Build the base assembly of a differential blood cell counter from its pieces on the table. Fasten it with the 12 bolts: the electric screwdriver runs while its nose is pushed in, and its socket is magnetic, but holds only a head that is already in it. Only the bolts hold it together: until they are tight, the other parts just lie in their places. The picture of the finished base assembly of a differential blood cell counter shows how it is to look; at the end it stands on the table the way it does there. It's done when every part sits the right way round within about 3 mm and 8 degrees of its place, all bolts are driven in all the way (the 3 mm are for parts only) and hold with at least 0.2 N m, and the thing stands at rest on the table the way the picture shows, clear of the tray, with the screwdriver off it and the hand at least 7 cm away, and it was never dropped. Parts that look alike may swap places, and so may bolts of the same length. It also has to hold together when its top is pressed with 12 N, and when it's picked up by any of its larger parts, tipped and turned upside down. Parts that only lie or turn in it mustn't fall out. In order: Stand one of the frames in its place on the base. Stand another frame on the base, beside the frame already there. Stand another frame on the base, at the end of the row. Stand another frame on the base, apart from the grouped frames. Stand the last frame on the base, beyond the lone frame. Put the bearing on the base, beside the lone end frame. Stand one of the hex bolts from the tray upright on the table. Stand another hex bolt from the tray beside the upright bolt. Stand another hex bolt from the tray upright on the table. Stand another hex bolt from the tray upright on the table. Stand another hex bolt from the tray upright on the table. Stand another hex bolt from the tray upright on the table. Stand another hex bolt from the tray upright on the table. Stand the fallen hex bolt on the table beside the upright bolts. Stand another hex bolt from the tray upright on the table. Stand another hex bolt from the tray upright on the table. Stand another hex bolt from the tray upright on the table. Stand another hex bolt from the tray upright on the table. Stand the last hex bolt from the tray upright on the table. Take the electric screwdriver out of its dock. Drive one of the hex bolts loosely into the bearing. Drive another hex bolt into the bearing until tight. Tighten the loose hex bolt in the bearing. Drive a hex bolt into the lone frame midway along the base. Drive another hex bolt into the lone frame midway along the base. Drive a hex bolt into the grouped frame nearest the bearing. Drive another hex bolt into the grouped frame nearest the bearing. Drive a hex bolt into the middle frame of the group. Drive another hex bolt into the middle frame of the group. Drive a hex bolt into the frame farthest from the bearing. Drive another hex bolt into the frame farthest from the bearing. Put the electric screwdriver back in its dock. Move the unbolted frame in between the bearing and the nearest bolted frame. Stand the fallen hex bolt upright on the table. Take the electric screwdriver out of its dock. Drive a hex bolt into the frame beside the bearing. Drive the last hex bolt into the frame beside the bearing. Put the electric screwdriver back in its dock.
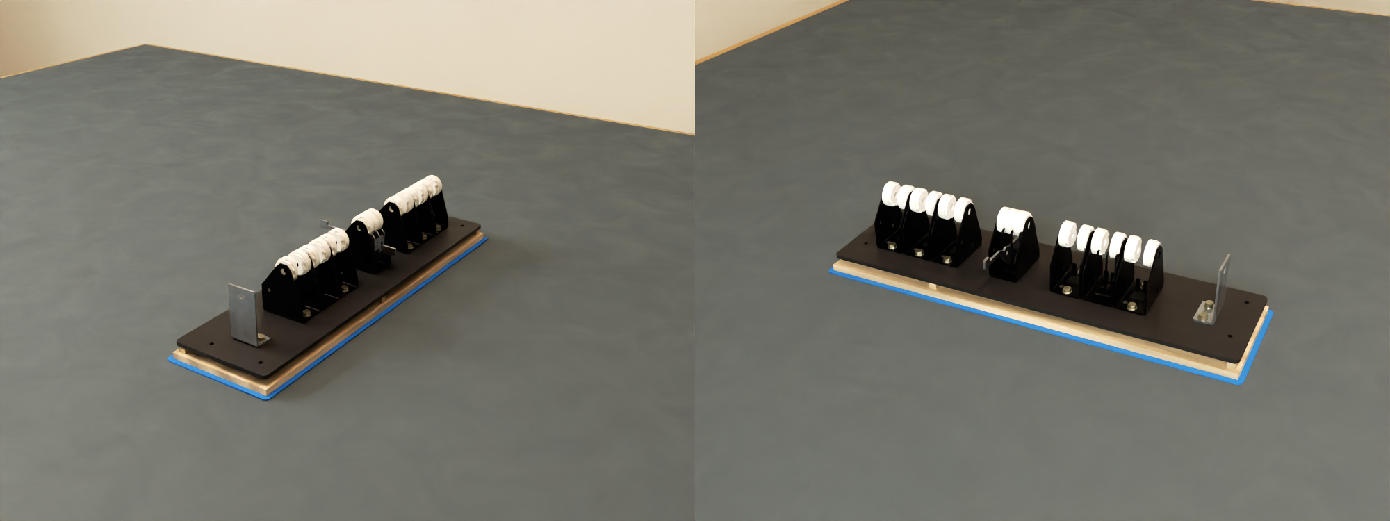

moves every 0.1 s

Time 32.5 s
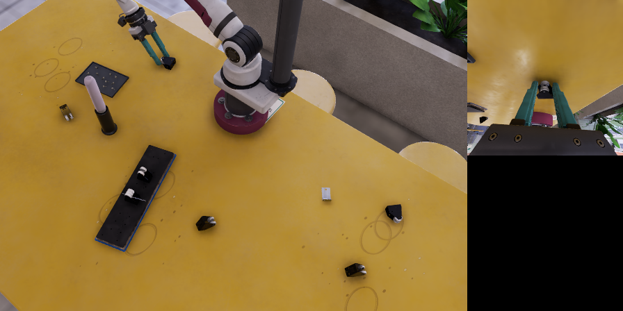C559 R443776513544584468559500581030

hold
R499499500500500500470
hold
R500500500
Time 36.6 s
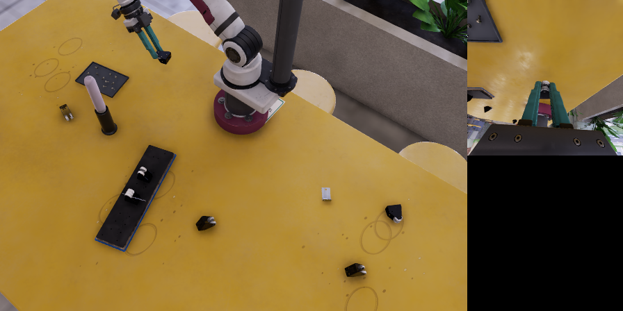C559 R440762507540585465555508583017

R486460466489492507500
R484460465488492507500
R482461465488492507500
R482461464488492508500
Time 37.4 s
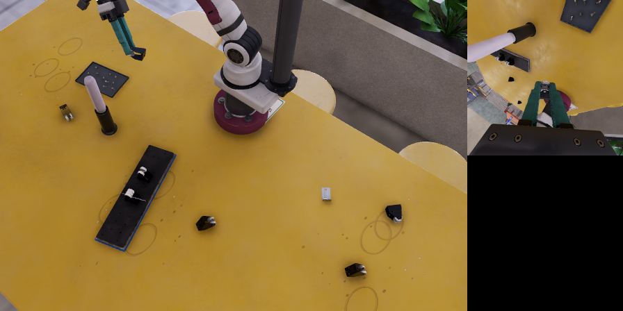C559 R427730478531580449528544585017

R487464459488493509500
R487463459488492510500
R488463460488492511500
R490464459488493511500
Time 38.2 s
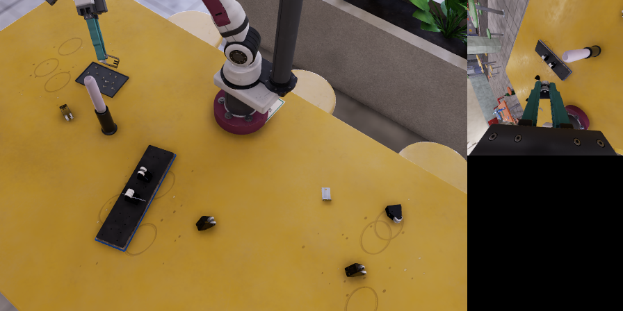C559 R419702444520570431492571570017

R491471454489493514500
R491474452488493515500
R492477449488493516500
R494482446488493518500
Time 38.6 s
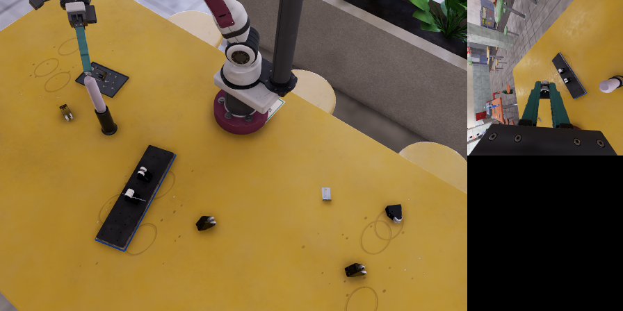C559 R416692424514563423470576557017

R496487445489494519500
R499495445490495520500
R501504448491495520500
R502514451492496520500
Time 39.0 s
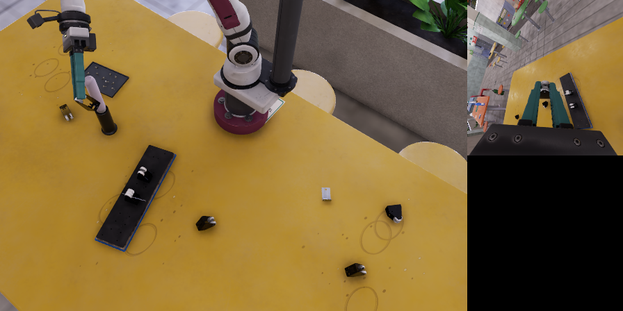C559 R416692402505555416445571543017

R502523456494496520500
R504532461496497519500
R505539466498498517500
R506543471499498516500
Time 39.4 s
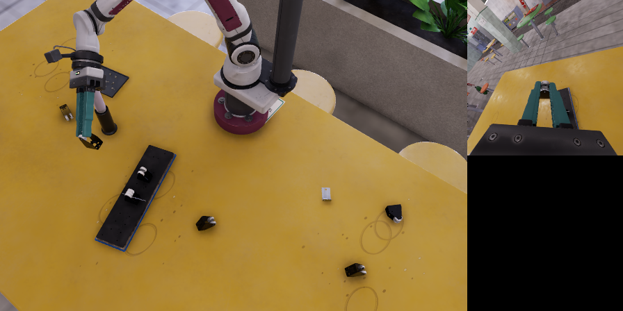C559 R418705386495550413426557537017

R506546476500498515500
R508548480501499513500
R511549482502499512500
R511549485503499512500
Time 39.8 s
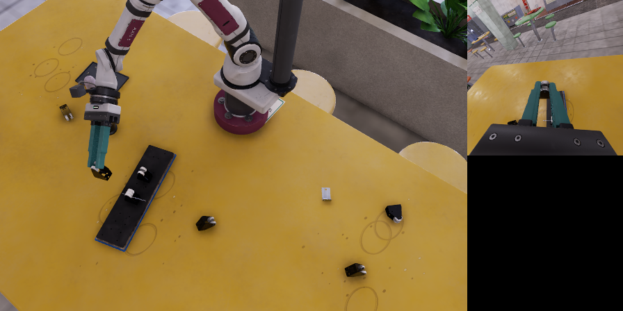C559 R421724378488548413416542535017

R510551488504498511500
R509553491504498510500
R508554492504499509500
R507552493504499509500
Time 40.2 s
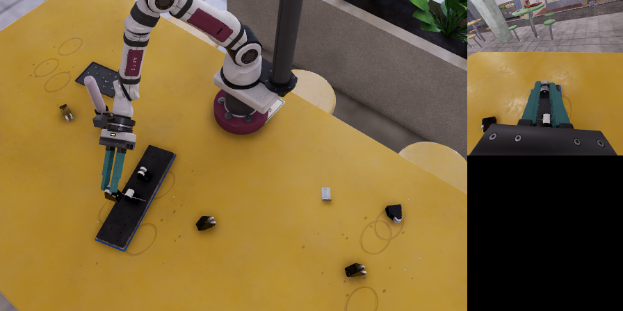C559 R424745373482550415411528535017

R506548495504499507500
R504542497503500505500
R502533498502500502500
R501521499
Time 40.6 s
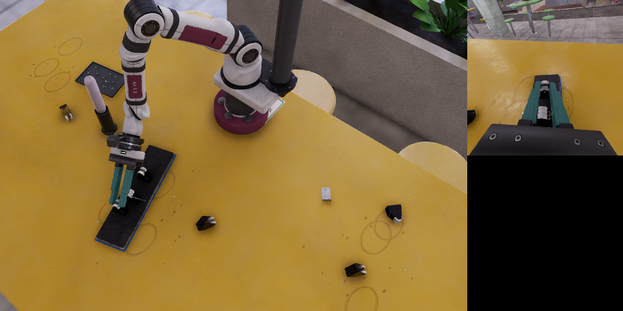C559 R425761372480552417409521535017

R500511499501500500500
hold
R500501500
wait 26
R501501500
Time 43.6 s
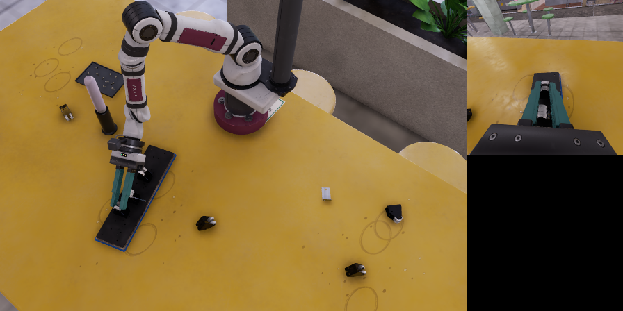C559 R425762372480552417409521535017

R503505499
R504507498
R503506498
R501504499
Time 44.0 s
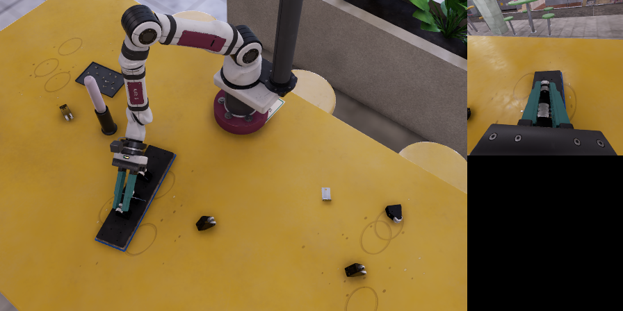C559 R426765371480552417409521535017

hold
hold
R501501500
hold
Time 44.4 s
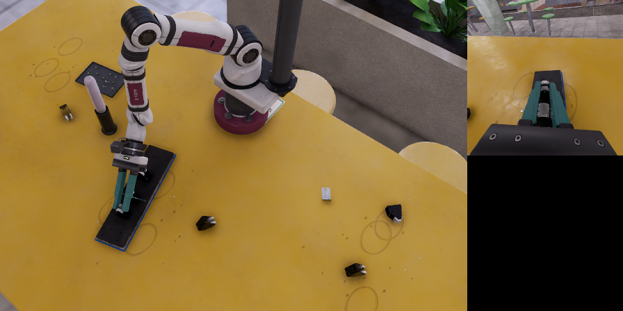C559 R426765371480552417409521536017

R502501501
hold
hold
R501500502
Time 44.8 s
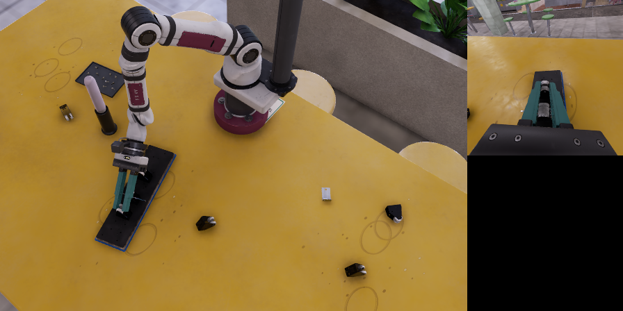C559 R427765371479552417409521536017

hold
R500501501
hold
R500501500
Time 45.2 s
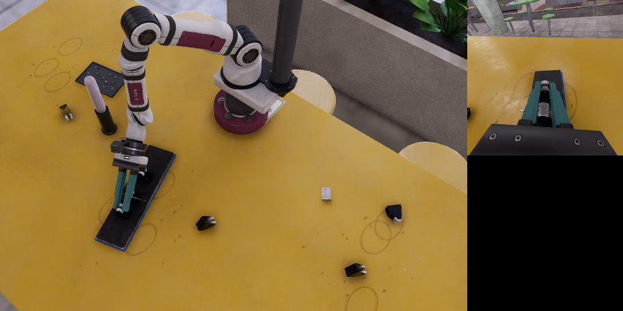C559 R427765371480552417409522535017

R500501499
hold
R501501498
R502501499
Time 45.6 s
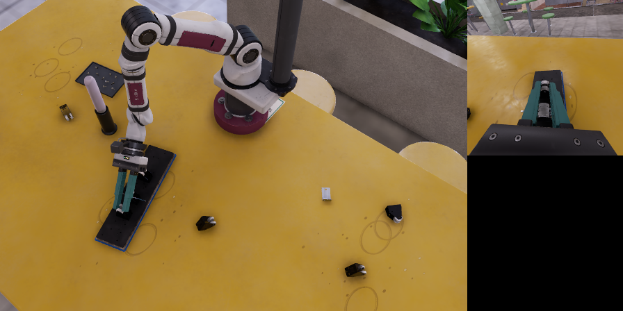C559 R427765371480552417409521536017

hold
R502501501
hold
R501502501
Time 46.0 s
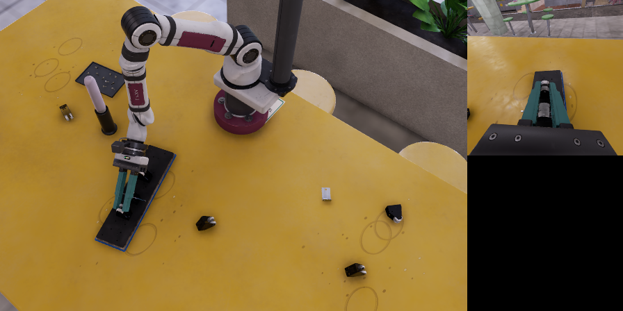C559 R427765371479552417409521536017

R500502501
hold
hold
R501501500
hold
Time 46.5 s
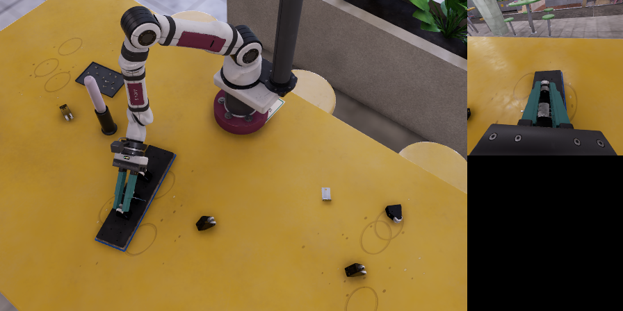C559 R427765371480552417409522536017

hold
hold
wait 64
R501502500500500500515
R501502500500500500510
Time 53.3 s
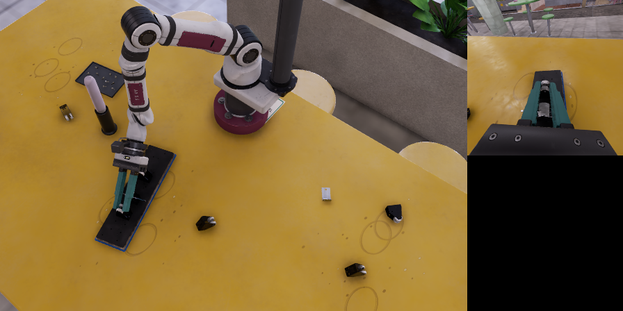C559 R427765371479552417409521536026

hold
hold
R500498501
R502491504
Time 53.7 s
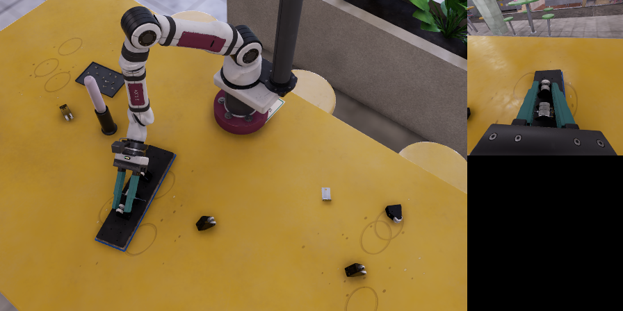C559 R427765371480552417409521536027

R505484506500498500500
R514478502501493500500
R523474496501488501509
R534473487501482501500
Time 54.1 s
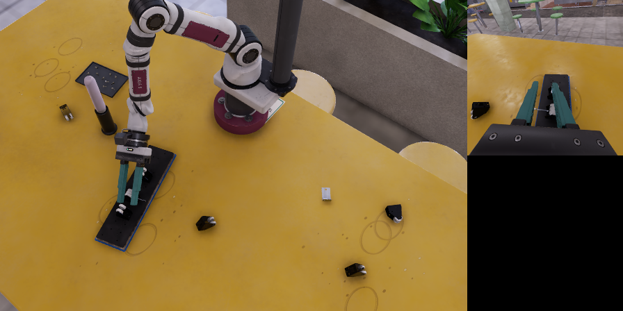C559 R434755372488553416405520526035

R543473481500476501500
R549475480501473501500
R552476482501472502500
R553476486500471502500
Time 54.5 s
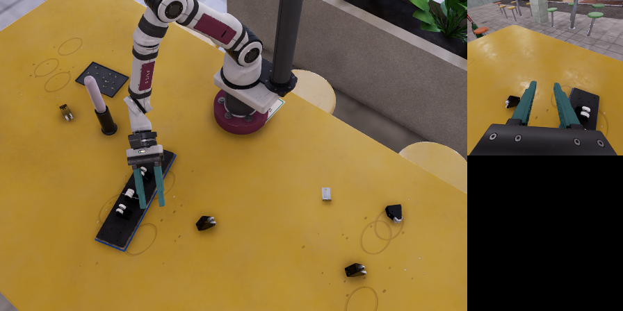C559 R454745364517555418402517490036

R554476491500470501500
R555476496500469500500
R555478502500469501500
R553479508500469501500
